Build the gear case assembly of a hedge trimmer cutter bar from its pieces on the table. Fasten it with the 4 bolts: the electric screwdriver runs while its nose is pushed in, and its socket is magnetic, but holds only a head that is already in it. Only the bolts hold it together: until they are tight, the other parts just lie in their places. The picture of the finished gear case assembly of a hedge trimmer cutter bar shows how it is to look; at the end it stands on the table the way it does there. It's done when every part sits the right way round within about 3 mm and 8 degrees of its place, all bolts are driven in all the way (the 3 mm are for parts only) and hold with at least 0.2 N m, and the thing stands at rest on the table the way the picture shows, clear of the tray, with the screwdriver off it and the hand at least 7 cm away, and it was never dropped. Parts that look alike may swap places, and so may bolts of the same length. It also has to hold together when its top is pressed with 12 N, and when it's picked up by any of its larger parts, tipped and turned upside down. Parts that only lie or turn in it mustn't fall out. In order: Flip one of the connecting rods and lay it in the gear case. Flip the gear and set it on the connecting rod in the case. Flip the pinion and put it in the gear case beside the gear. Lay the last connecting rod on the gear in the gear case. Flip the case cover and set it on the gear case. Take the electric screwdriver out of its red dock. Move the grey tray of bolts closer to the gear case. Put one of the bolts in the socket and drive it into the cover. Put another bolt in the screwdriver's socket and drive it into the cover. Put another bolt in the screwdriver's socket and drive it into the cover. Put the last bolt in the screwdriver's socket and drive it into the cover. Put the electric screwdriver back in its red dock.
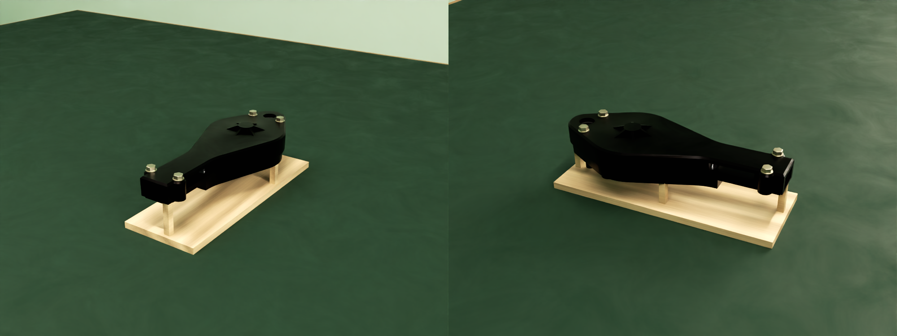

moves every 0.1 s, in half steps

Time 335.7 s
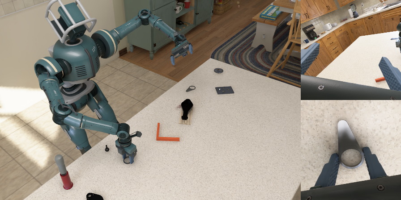C538 R462804504502600503574501433045e389724510 L539708606496500400418557503110e486685708

L498502515504500498500
L495504523504500498500
L492508531504498498500
L489510536507498497500
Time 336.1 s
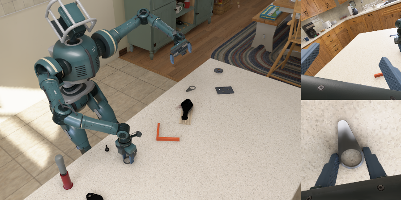C538 R462804504502600503574501433045e389724510 L538709611497503400419558504110e484686711

L487514539507498497500
L483520541507500497500
L479524541507500497500e474526541
L475528536507502497500e474534541
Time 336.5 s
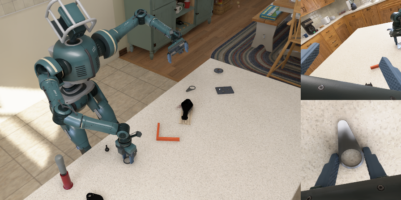C538 R462804504502600503574501433045e389724510 L534713620498508400420560507110e479689719

L470530529507504497500e477542540
L464534520507504497500
L459536509504506498500e482552529
L453536496502510497500e486562522
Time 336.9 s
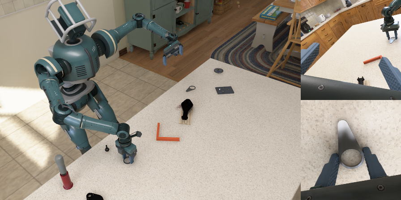C538 R462804504502600503574501433045e389724510 L527719624495512401421561511110e475699727

L449534484502512497500e493564515
L444528472502514494500
L439524462501516491500e505562496
L437524453500518488500e509564489
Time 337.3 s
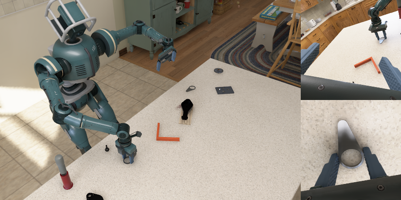C538 R462804504501600503574501433045e389723510 L516726618486513402426564519110e474712728

L437512446499518487500
L435506442499520487500e520550475
L434500444500520486500
L435496445499518483500
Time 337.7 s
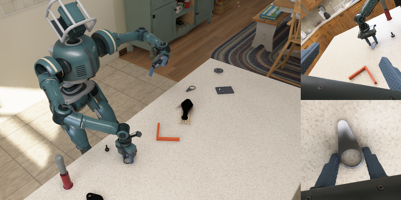C538 R462804504502600503574501433045e389723510 L501727605473514405437572529110e478723723

L439494450496516483500e525526468
L445492456498516485500
L451490462498514485500
L458490466499512487500e517510473
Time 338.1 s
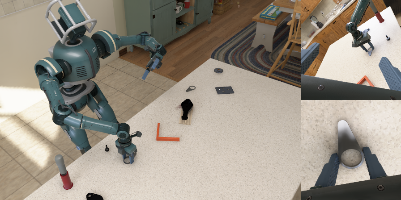C538 R462804504502600503574501433045e389724510 L489725596464516408449579534110e483728717

L464492475497510489500
L476494482498506492500
L485498490499504494500
L493498496
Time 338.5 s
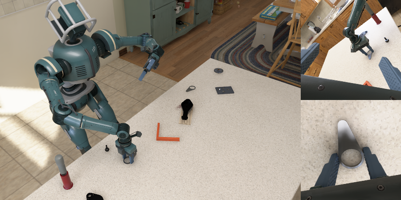C538 R462804504502600503574501433045e389724510 L485724593461517409455582535110e485729713

hold
hold
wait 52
L500500500500500500497
R500490500 L499502497
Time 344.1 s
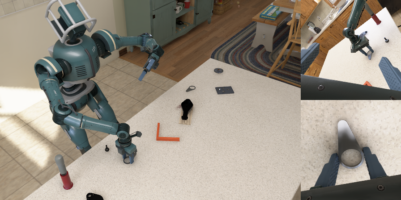C538 R462804504502600503574501433045e389724510 L485724593461517409455582535108e485730713

R498478499 L498506496500502500494
R501460503503500499500 L496512495499502502500
R501444510507502497500 L495516492497502501492
R503440525515504491500 L494520491497504501500
